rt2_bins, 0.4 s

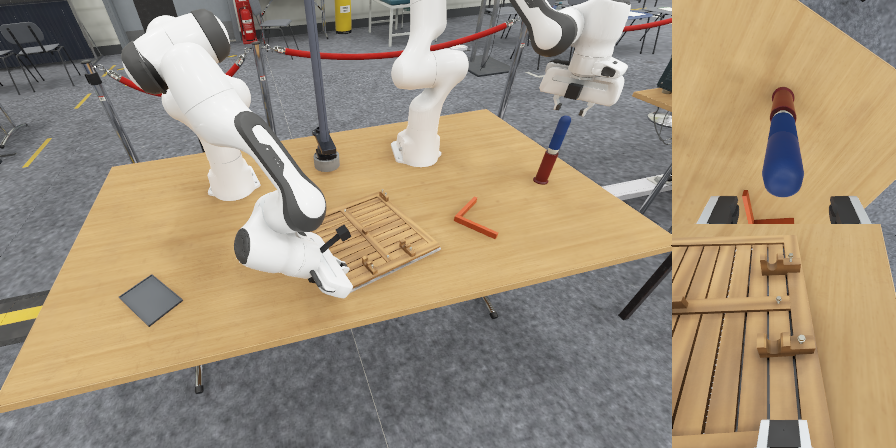R 586 -84 818, -15 76 -63, 98 21 1, 0. L 336 697 1020, 0 0 -100, 87 50 0, 56. Camera 1155 -205 1467, -74 14 -65, 23 97 -5

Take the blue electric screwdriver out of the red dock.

0 129 129 119 128 128 128 254 128 127 114 128 128 128 78
